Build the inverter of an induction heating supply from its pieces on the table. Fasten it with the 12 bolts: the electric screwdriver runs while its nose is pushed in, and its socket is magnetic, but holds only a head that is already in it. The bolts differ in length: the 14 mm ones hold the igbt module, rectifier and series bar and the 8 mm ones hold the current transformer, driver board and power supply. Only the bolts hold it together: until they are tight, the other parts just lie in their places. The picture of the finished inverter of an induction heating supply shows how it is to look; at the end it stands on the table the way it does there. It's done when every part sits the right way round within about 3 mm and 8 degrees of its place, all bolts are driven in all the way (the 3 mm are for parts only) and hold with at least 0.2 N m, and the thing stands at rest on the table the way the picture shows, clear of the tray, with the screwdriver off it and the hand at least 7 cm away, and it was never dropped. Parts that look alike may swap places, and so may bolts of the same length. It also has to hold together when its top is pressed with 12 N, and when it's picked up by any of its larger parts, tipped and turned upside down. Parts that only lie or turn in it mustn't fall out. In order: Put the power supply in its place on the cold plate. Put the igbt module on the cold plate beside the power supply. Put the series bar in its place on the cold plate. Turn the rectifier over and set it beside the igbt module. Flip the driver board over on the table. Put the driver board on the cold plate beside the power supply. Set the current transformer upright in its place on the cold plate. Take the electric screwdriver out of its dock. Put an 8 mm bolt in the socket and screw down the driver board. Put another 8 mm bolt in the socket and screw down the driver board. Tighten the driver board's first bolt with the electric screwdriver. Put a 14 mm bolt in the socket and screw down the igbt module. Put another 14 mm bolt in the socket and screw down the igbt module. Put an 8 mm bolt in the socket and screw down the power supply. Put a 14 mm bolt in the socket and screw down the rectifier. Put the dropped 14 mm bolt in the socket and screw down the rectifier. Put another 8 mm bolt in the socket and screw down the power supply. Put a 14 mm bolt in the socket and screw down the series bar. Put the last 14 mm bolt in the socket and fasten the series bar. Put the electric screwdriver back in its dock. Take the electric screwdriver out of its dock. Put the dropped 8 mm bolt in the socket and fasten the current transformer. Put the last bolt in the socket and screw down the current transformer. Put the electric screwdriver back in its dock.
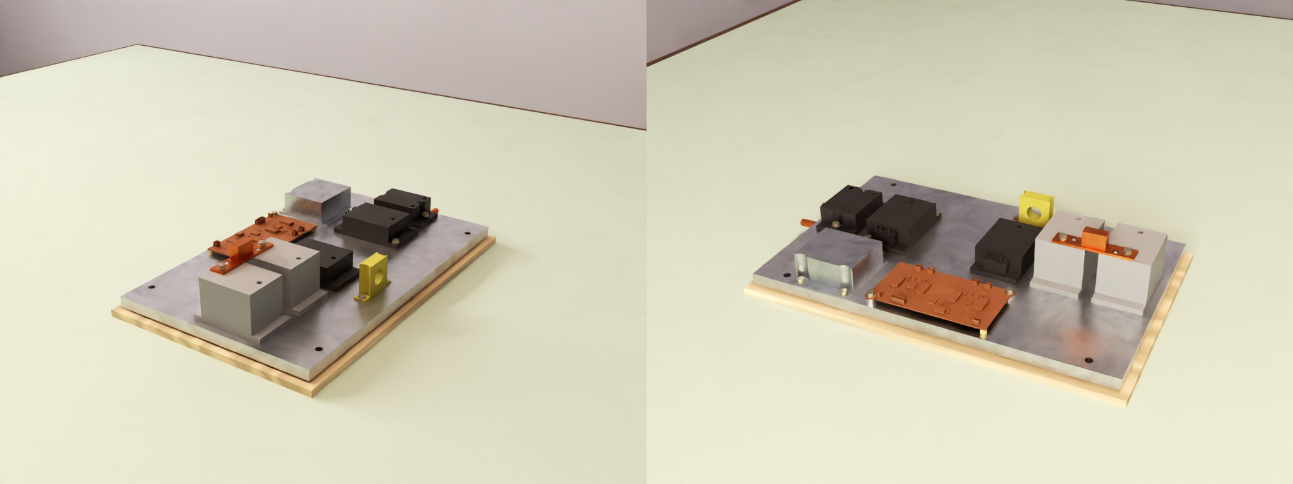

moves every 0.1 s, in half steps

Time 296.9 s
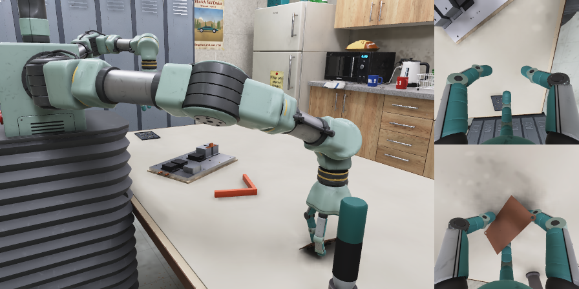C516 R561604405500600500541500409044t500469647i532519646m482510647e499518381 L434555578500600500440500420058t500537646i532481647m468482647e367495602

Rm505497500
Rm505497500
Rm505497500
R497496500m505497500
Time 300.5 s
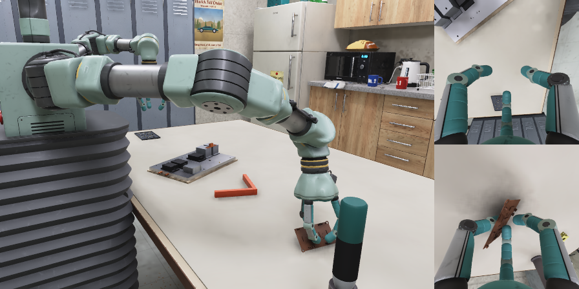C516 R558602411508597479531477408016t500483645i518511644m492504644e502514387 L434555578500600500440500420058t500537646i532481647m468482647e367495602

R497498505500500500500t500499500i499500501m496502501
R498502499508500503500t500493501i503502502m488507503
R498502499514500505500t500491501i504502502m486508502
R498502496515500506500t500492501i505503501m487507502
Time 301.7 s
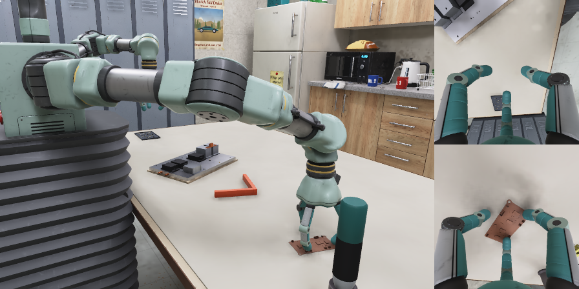C516 R558603413502600496532496405067t500458647i536521647m464522646e500517382 L434555578500600500440500420058t500537646i532481647m468482647e367495602

R496498502m492504501
Rm494503501
Rm497501500
Rm498501500
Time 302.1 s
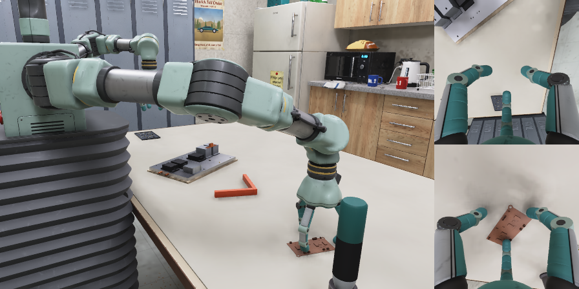C516 R557603414500600500533500405079t500453647i540524647m457524647e500517382 L434555578500600500440500420058t500537646i532481647m468482647e367495602

Rm499500500
Rm499500500
Rm501500500
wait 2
Rm501499500
hold
Rm502499500
hold
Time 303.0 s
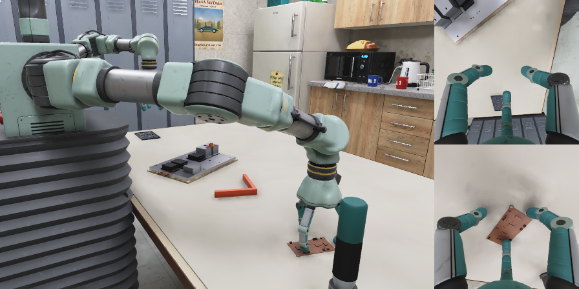C516 R557603413500600500533500405079t500453647i541524647m458524647e499517382 L434555578500600500440500420058t500537646i532481647m468482647e367495602

hold
Rm502499500
hold
Rm503499500
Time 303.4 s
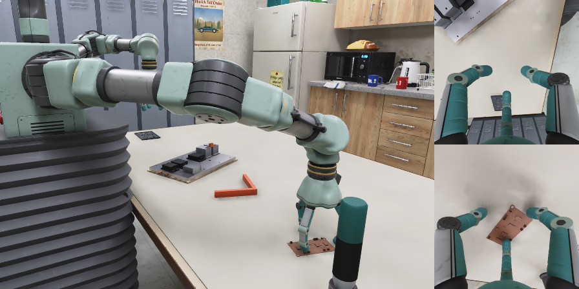C516 R557603413500600500533500405078t500453647i541524647m458524647e499517382 L434555578500600500440500420058t500537646i532481647m468482647e368495602

hold
hold
Rm502499500
hold
hold
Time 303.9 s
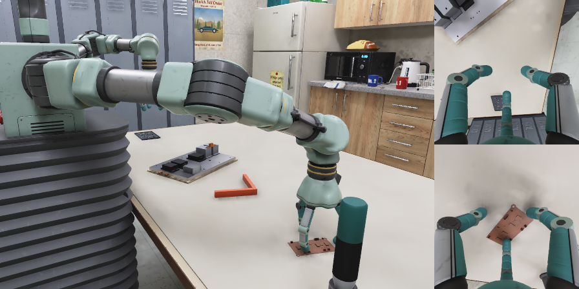C516 R557603413500600500533500405078t500453647i541524647m459524647e500517382 L434555578500600500440500420058t500537646i532481647m468482647e368495602

hold
hold
Rm502499500
hold
hold
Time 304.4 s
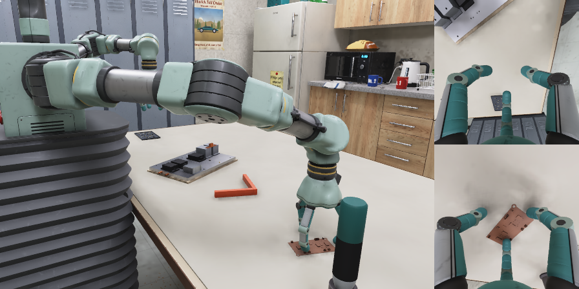C516 R557603413500600500533500405078t500453647i541524647m460524647e499517382 L434555578500600500440500420058t500537646i532481647m468482647e368495602

hold
hold
hold
Rm501499500
hold
hold
hold
hold
hold
hold
hold
Rm500499500
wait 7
Rm500500499
Rm500500499
Rm500501500
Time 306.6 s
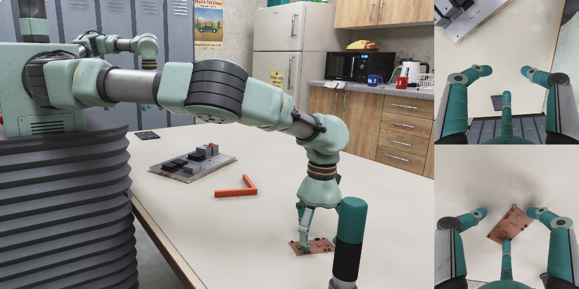C516 R557603414500600500533500405077t500453647i541524647m460523646e499517382 L434555578500600500440500420058t500537646i532481647m468482647e367495602

Rm500500501
hold
hold
hold
Rm499500500
hold
hold
hold
hold
Rm499501500
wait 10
Rm498501500
hold
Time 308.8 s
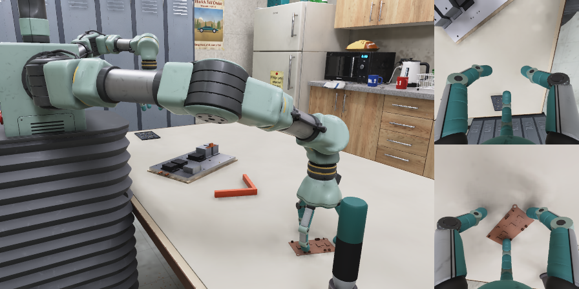C516 R557603414500600500533500405078t500453647i541524647m459524647e500517382 L434555578500600500440500420058t500537646i532481647m468482647e367495602

hold
hold
Rm499500500
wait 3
Rm499500500
Rm500499500
Rm500499500
Rm501500500
hold
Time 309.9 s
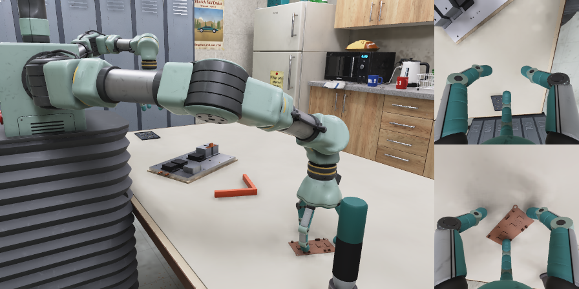C516 R557603413500600500533500405078t500453647i541524647m459523647e499517382 L434555578500600500440500420058t500537646i532481647m468482647e367495602

hold
hold
hold
hold
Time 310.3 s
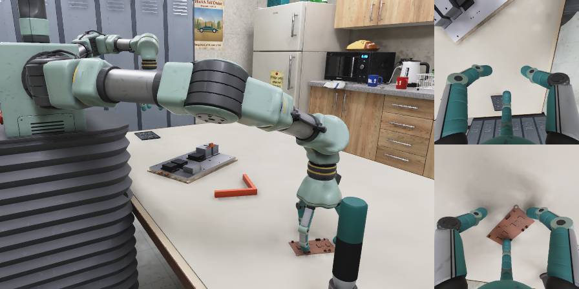C516 R557603413500600500533500405078t500453647i541524647m459524647e499517382 L434555578500600500440500420058t500537646i532481647m468482647e367495602

hold
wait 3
R497496500
R497492500
R497486500500502500500
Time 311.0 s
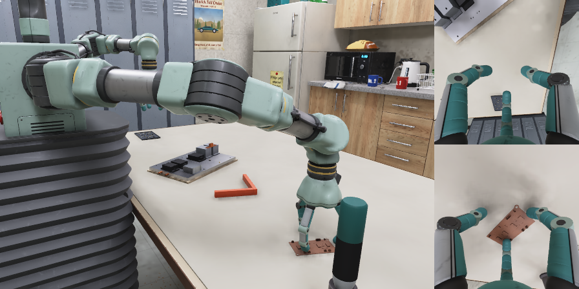C516 R557603414500600500533500405078t500453647i541524647m459524647e499517382 L434555578500600500440500420058t500537646i532481647m468482647e367495602

R497482498500504500500
R493478495500510500500
R490478493500520500500
R486480492500532500500t500505500i496497500m507496500
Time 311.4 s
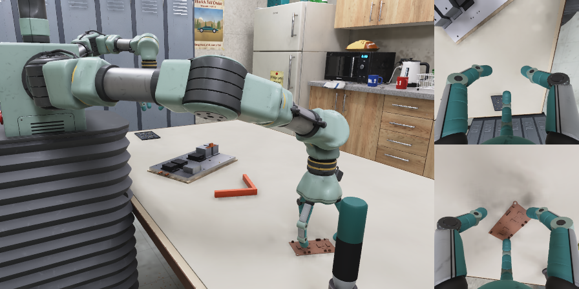C516 R557600413500600500526500403078t500453647i541524647m460524647e499516380 L434555578500600500440500420058t500537646i532481647m468482647e367495602

R484484489499546502500m509495500
R480490486499558502500t500505500i496497500m504497500
R478498482499566502500t500505500i496498500m504498500
R477504481500566500500t500505500i495498500
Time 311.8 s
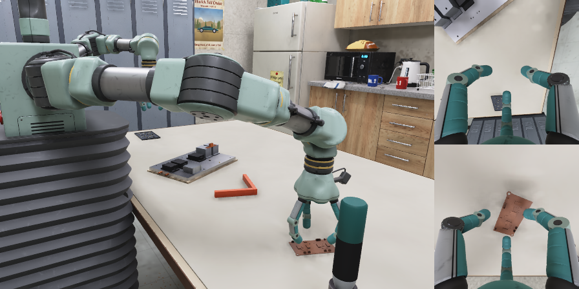C516 R554599411500600500500500400065t500459647i536521647m466520647e497515377 L434555578500600500440500420058t500537646i532481647m468482647e367495602

R478504482500560500500t500501500i499500500m501499500
R482504485500550500500t500507498i491495498m509494498
R487502491500536500500t500514496i483490495m517490494
R490500493499524502500t500515496i481489494m518490494
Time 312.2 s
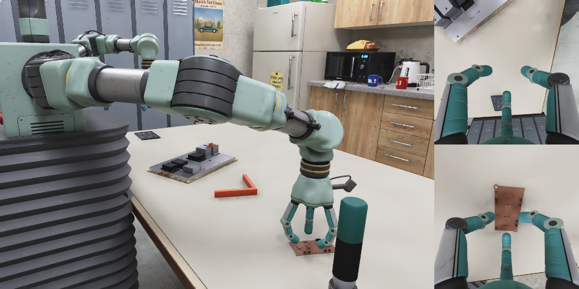C516 R551601408500600500469500405038t500471644i523514644m478512643e495516374 L434555578500600500440500420058t500537646i532481647m468482647e367495602

Rt500495502i505503502m493504502
R496498499500506500500t500489503
hold
hold
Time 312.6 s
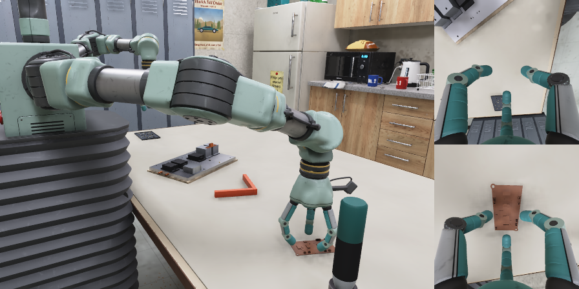C516 R551601408499600500465500406056t500463646i531518647m469518646e495516373 L434555578500600500440500420058t500537646i532481647m468482647e368495602

R497496500
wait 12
R497498500
R497502500500502500500
R499506502
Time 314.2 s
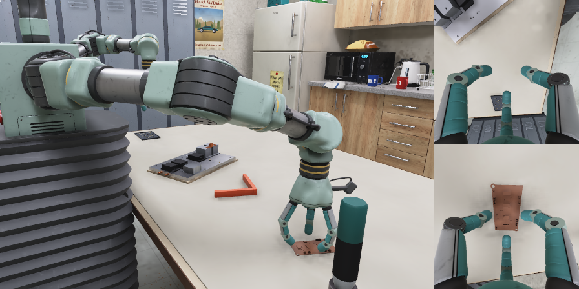C516 R551601408499600500465500406058t500463647i532518647m468518647e495516373 L434555578500600500440500420058t500537646i532481647m468482647e368495602

R500510500501504498500
R500510500
R498508499
R497506500
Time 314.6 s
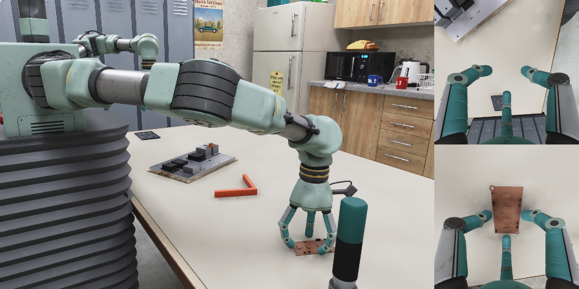C516 R551603408500600501464500407058t500463647i532518647m468518647e495517374 L434555578500600500440500420058t500537646i532481647m468482647e368495602

R497504500
R497502500
R497502500
R497502500
R497504500
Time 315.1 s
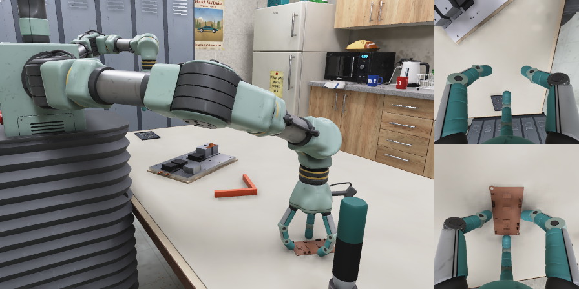C516 R551604408500600500463501407058t500463647i532519647m468518647e495518374 L434555578500600500440500420058t500537646i532481647m468482647e368495602

hold
R498496499
hold
hold
hold
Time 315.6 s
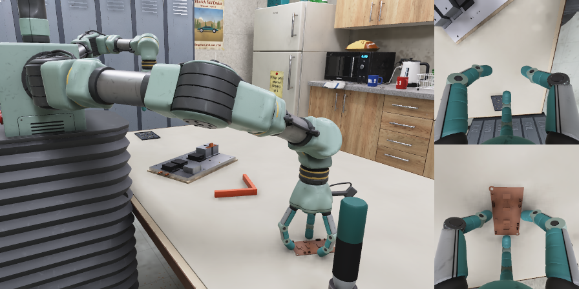C516 R551604408500600500464500407058t500463647i531519647m468518647e495518374 L434555578500600500440500420058t500537646i532481647m468482647e368495602

hold
hold
Ri501500500
R497498500
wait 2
R497500500
Rt500505500i496497500m504498500
hold
Rt500505500m504498500
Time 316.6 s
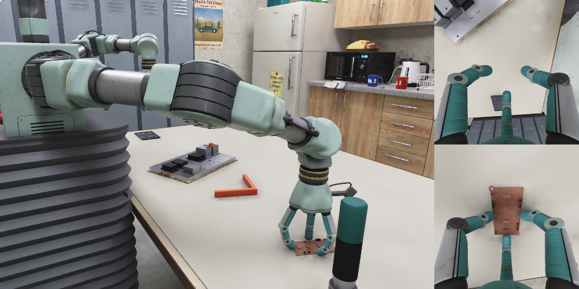C516 R551604408500600500464500407053t500467647i531517647m470517647e495518374 L434555578500600500440500420058t500537646i532481647m468482647e368495602

Rt500505500i495498500m504498500
Rt500505500i495498500m504498500
Rt500505500i495498500m501499500
Rt500501500i498499500m502499500
Rt500504498i494496498m506496498
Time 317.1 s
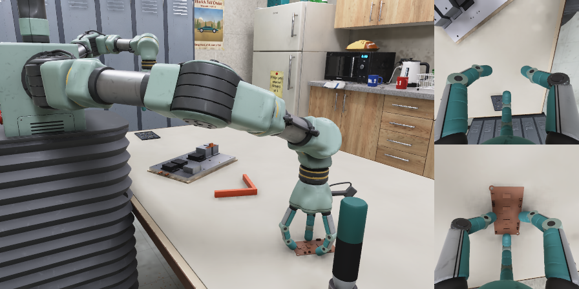C516 R551604408500600500464500407047t500471647i528517647m472516647e495518374 L434555578500600500440500420058t500537646i532481647m468482647e368495602

Rt500505498i493496498m507496498
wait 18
R497498500
R497492500
R497480500
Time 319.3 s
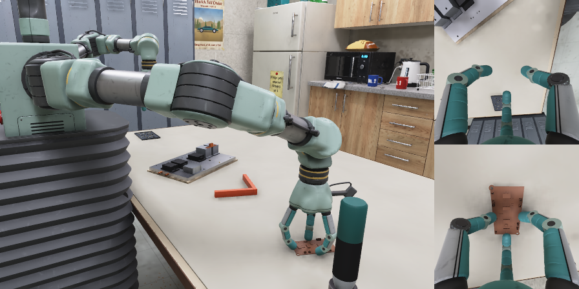C516 R551604409500600500464500407046t500471647i527516647m473516647e495518374 L434555578500600500440500420058t500537646i532481647m468482647e368495602

R497466500500502500500
R494454508500506500500
R488448521500512500500
R478450541500520500500
